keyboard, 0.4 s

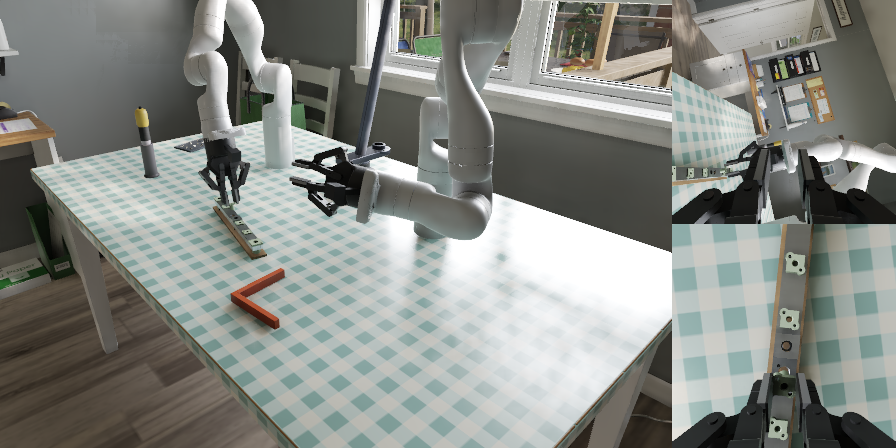R -270 497 1176, 14 96 -26, -83 -3 -56, 19. L -62 335 894, -91 -9 41, 17 -97 17, 23. Camera 1339, 0 44 90, 100 1 0

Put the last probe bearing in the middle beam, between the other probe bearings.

R> f3 x18
